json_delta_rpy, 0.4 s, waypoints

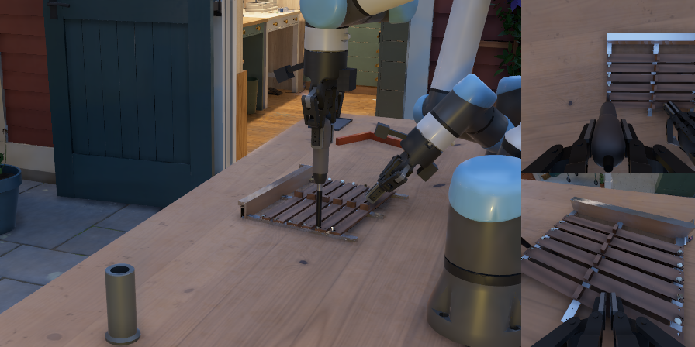R 308 1 38, 62 17 -76, 26 -97 -1, 6. L 375 184 196, 0 0 -100, -14 -99 -1, 34. Camera 13 1418 513, 35 -89 -29, -93 -37 1

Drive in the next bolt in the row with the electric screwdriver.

{"right": {"position": {"x": 0.2, "y": -0.2, "z": -5.9}, "rotation": {"roll": -0.1, "pitch": 0.6, "yaw": 0.1}, "grip": 0.09}, "left": {"position": {"x": -0.7, "y": -5.2, "z": -0.5}, "rotation": {"roll": 0.1, "pitch": 0.1, "yaw": 0.0}, "grip": 0.28}}
